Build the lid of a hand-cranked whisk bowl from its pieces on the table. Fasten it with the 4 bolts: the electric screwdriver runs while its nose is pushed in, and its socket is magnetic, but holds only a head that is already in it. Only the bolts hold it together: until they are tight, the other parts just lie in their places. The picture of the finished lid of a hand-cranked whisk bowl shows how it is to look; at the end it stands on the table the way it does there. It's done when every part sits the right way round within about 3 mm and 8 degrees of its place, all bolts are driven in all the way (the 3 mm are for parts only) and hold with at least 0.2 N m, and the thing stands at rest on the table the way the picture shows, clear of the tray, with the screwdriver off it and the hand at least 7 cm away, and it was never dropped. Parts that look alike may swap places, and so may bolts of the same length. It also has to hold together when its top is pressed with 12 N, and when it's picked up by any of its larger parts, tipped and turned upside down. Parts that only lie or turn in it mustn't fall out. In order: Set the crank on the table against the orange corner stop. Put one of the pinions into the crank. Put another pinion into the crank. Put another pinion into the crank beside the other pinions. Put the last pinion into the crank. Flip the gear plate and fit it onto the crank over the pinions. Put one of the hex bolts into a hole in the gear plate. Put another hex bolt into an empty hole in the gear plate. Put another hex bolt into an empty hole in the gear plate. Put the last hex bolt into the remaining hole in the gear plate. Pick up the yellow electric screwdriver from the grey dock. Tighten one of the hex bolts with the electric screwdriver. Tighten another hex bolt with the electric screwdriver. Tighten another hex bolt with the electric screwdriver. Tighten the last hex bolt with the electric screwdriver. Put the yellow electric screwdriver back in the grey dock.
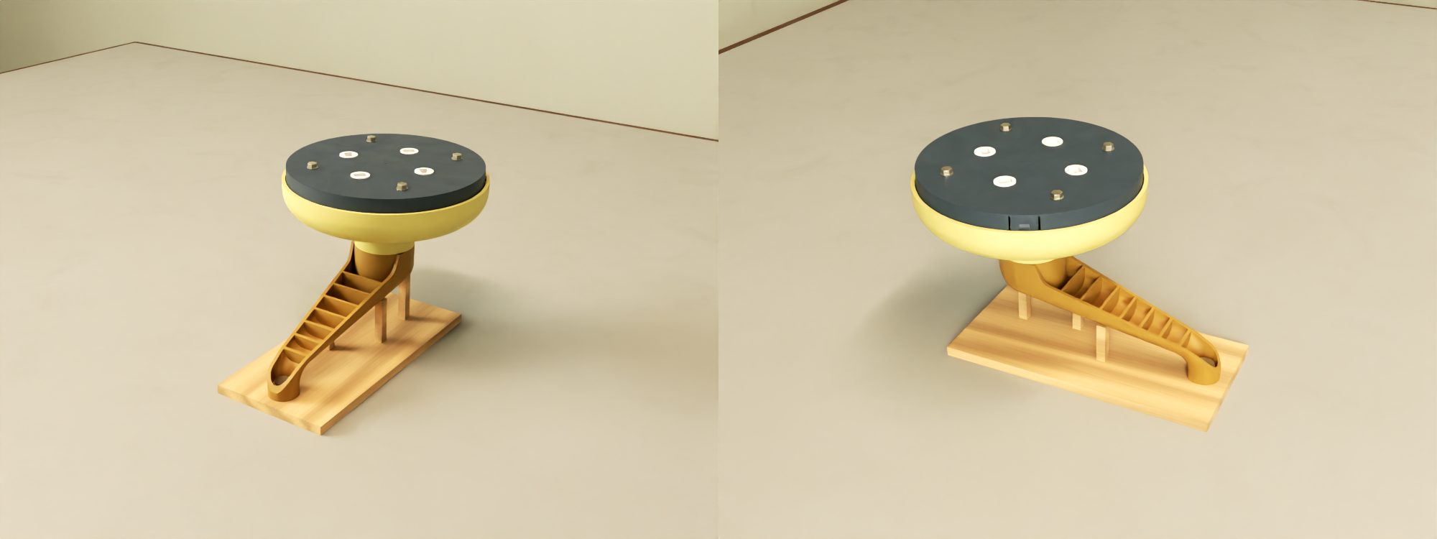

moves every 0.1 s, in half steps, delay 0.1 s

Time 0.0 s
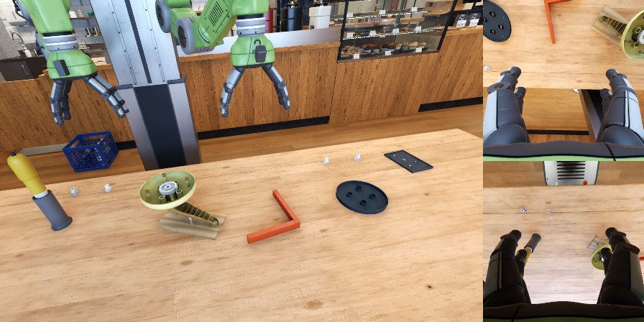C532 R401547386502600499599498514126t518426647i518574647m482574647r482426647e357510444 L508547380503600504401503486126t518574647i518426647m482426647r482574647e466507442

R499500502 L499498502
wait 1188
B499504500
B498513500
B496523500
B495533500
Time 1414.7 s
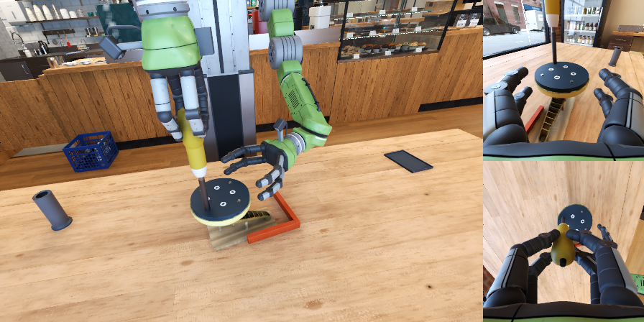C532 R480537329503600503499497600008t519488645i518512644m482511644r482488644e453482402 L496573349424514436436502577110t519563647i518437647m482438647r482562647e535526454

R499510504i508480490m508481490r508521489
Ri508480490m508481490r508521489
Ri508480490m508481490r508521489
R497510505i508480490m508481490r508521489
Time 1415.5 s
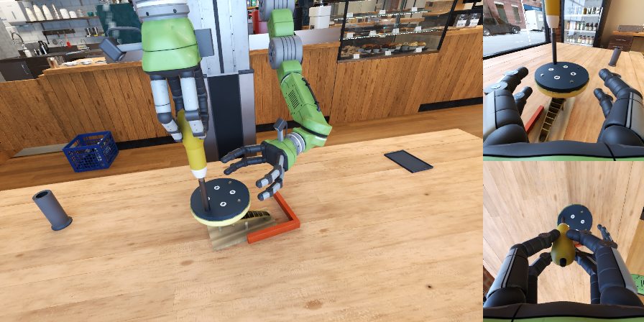C532 R480537329503600503499497600008t519488644i518512644m482511644r482488644e453482402 L496573349424514436436502577110t519563647i518437647m482438647r482562647e535526454

R499510504i508480490m508481490r508521489
R497512505i508480490m508480490r508521489
Ri508480490m508480490r508521489
Ri508480490m508480490r508521489
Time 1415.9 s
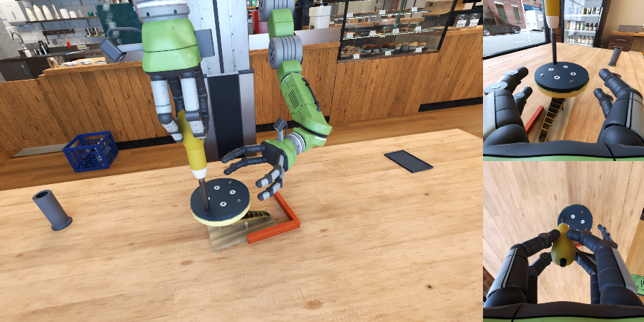C532 R480537329503600503498497600008t519488644i518512644m482511644r482488644e453482402 L496573349424514436436502577110t519563647i518437647m482438647r482562647e535526454

R499510504i508480490m508480490r508521489
Ri508480490m508480490r508521489
Ri508480490m508480490r508521489e499468502
Ri508480490m508480490r508521489 Le499500498
Ri508480490m508480490r508521489e499492502
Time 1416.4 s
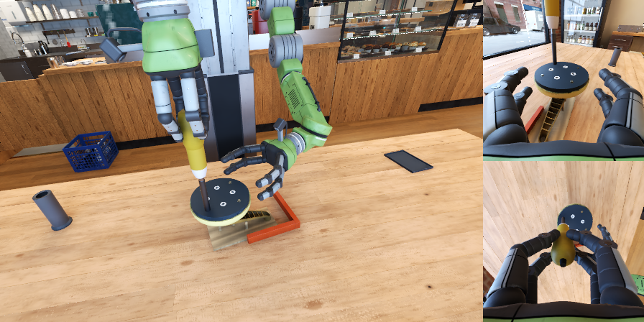C532 R480537329503600503499497600008t519488644i518512644m482511644r482488644e453478402 L496573349424514436436502577110t519563647i518437647m482438647r482562647e535524453

Ri508480490m508480490r508521489
Rt500513494i500480491r500520490
hold
hold
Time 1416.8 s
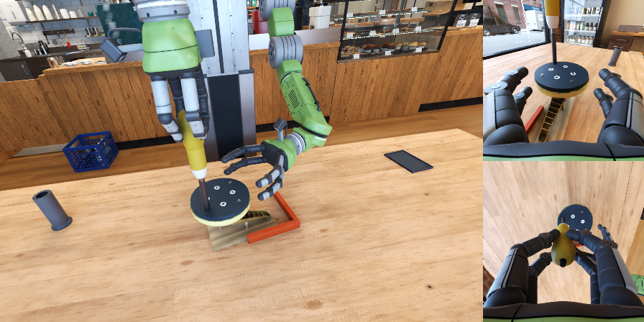C532 R480537329503600503499497600007t519488644i518512644m482511644r482488644e453478402 L496573349424514436436502577110t519563647i518437647m482438647r482562647e535525454

hold
hold
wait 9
Rm501481490r501520490
Rm501481490r501520490
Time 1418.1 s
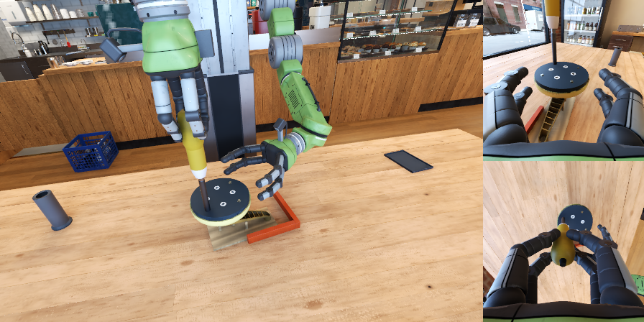C532 R480537329503600503499497600007t520489644i518512644m482511644r482488644e453478402 L496573349424514436436502577110t519563647i518437647m482438647r482562647e535525454

Rm501481490r501520490
Rm501481490r501520490
Ri501480490m501481490r501520490
Rt498512494i501480490m501481490r501520490
Ri501480490m501481490r501520490
Ri501480490m501481490r501520490
Ri501480490m501481490r501520490
Ri501480490m501481490r501520490
Ri501480490m501481490r501520490
Ri501480490m501481490r501520490
Ri501480490m501481490r501520490
Ri501480490m501481490r501520490
Ri501480490m501481490r501520490
Ri501480490m501481490r501520490
Ri501480490m501481490r501520490
Ri501480490m501481490r501520490
Ri501480490m501481490r501520490
Ri501480490m501481490r501520490
Ri501480490m501481490r501520490
Ri501480490m501481490r501520490
Ri502480490m502481490r502520490
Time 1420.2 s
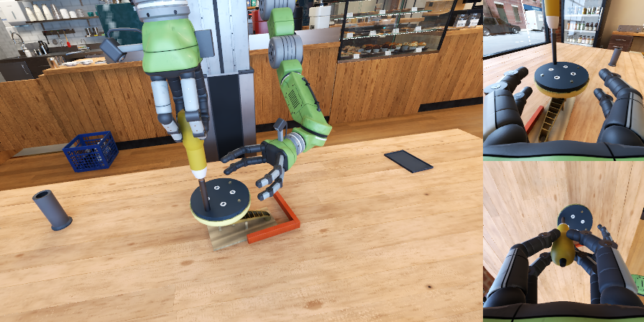C532 R480537329503600503499497600007t519488644i518512644m482511644r482488644e453478402 L496573349424514436436502577110t519563647i518437647m482438647r482562647e535525454

Ri502480490m502481490r502520490
Ri502480490m502481490r502520490
Ri502480490m502481490r502520490
Ri502480490m502481490r502520490
Ri502480490m502481490r502520490
Ri502480490m502481490r502520490
Ri502480490m502481490r502520490
Ri502480490m502481490r502520490
Ri502480490m502481490r502520490
Ri502480490m502481490r502520490
Ri502480490m502481490r502520490
Ri502480490m502481490r502520490
Ri502480490m502481490r502520490
Ri502480490m502481490r502521490
Ri502480490m502481490r502521490
Ri502479490m502481490r502521490
Ri502479490m502481490r502521490
Ri502479490m502481490r502521490
Ri502479490m502481491r502521490
Ri502479490m502481491r502521490
Ri502479490m502481491r502521490
Ri502479490m502481490r502521489
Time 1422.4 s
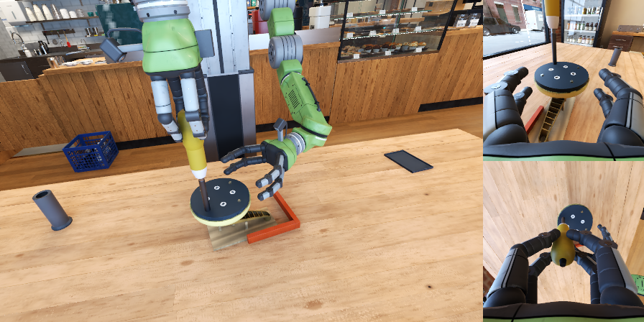C532 R480537329503600503499497600007t519488644i518512644m482511644r482488644e453478403 L496573349424514436436502577110t519563647i518437647m482438647r482562647e535525454

Ri502479490m502481490r502521489
Ri502479490m502481490r502521489
Ri502479490m502481491r502521490
Ri502479490m502481491r502521490
Ri502479490m503481491r503521490
Ri503479490m503481490r503521489
Ri503479490m503481490r503521489
Ri503479490m503481490r503521489
Ri503479490m503481491r503521490
Ri503479490m503481491r503521490
Ri503479490m503481490r503521489
R500508506498500501500i503479490m503481490r503521489
R503504510497500503500i503479490m503481490r503521489
R506500515495500504500i503479490m503481491r503521490
R510500520491500506500t498512494i503479490m503481491r503521490
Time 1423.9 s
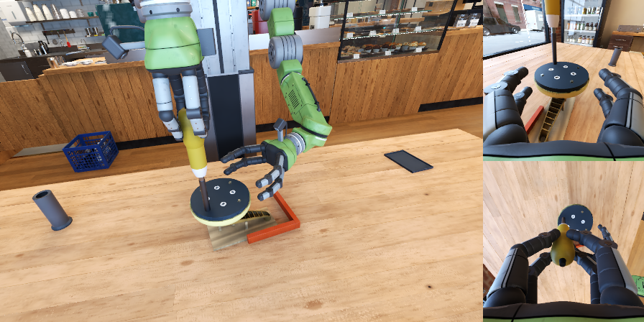C532 R480537329502600501499499600007t519488644i518512644m482511644r482488644e453478404 L496573349424514436436502577110t519563647i518437647m482438647r482562647e535525454

R514502529484500511500i503479490m503481491r503521490
R521506540479500514500i503479490m503481491r503521490
R525510547475500515500i503479490m503481491r503521490
R525512547473500516500i503479490m503481491r503521490
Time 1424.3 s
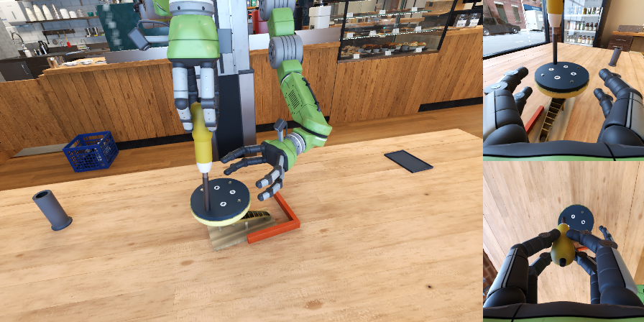C532 R484537336492599486498514599008t519488644i518512644m482511644r482488644e456486417 L496573349424514437436502577110t519563647i518437647m482438647r482562647e535525454

R523514546473502516500i503479490m503481490r503521489
R522514542477500515500i503479489m503481490r503521489
R517506533482500511500i503479489m503481490r503521489
R512494522489500507500i503479489m503481490r503521489
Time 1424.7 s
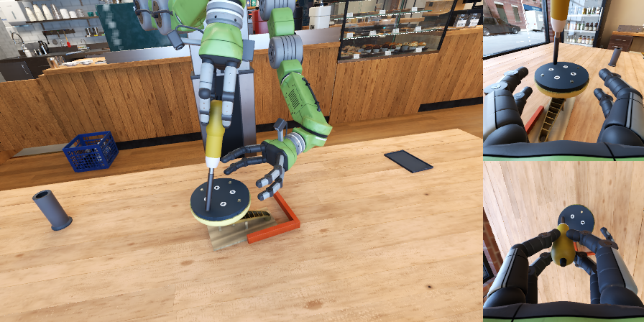C532 R489539344482593469496531595007t519488644i518512644m482511644r482488644e457494429 L496573349424514436436501577110t519563647i518437647m482438647r482562647e535525454

R505484509499500502500i503479489m503481490r503521489
R496478499507500496500i503479489m503481490r503521489
R481474474522500488500i503479489m503481490r503521489
R466470451534500480500i503479489m503481490r503521489
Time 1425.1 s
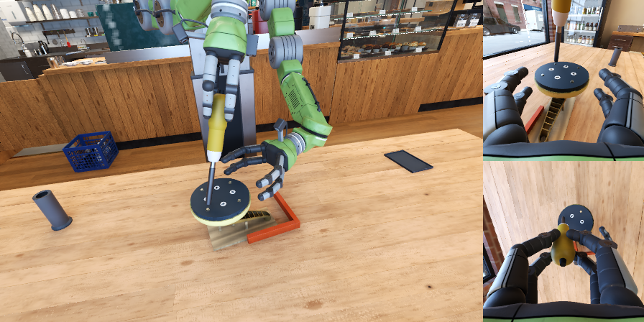C532 R488535343485596475497525597007t519488644i518512644m482511644r482488644e457491425 L496573349424514436436502577110t519563647i518437647m482438647r482562647e535525454

R453470442537502477500i503479489m503481490r503521489
R445472451534506478500i503479489m503481490r503521489
R431474469524510481500i503479489m503481490r503521489
R422478488515514488500i503479489m503481490r503521489
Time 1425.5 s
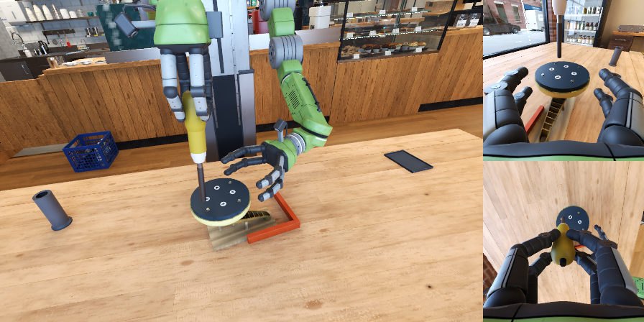C532 R479531333499600498502502600007t519488644i518512644m482511644r482488644e454480411 L496574348424514436436501577110t519563647i518437647m482438647r482562647e535525454

R411484508507518494500i503479489m503481490r503521489e457504493
R404490520501522498500i503479489m503481490r503521489
R399494525500524500500i503479489m504481490r503521489
R399494524500524500500i503479489m504481490r504521489
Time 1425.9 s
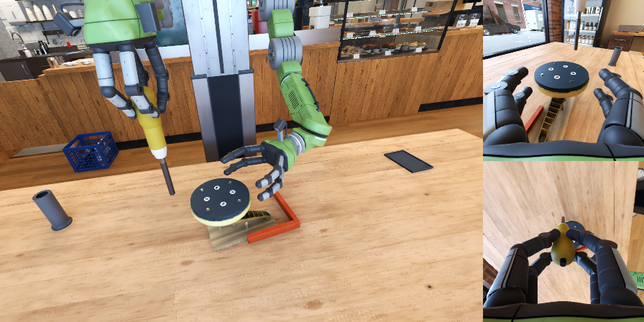C532 R457528335504600502518497598007t519488644i518512644m482511644r482488644e442479412 L496573349424514437436502577110t519563647i518437647m482438647r482562647e535526455

R399498524502526499500i504479489m504481490r504521489
R398498522502526501500i504479489m504481490r504521489
R397498524501524502500i504479489m504481490r504521489
R399498525501524502500t498512495i504479489m504481490r504521489
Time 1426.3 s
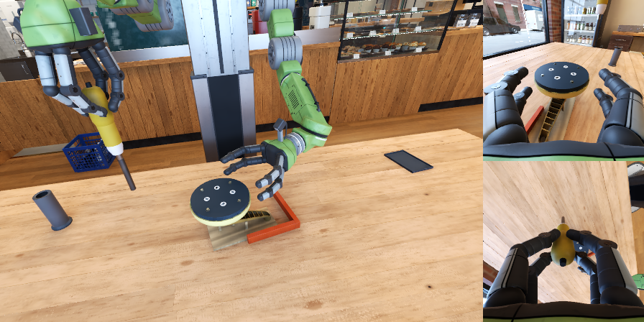C532 R434528340504600502536497593007t519488644i518512644m482511644r482488644e433480417 L496574349424514437436501577110t519563647i518437647m482438647r482562647e535526455

R399498525501524502500i504479489m504481490r504521489
R399496525501524502500i504479489m504481490r504521489
R397498526500524500500i504479489m504481490r504521489
R399500524500524500500i504479489m504481490r504521489
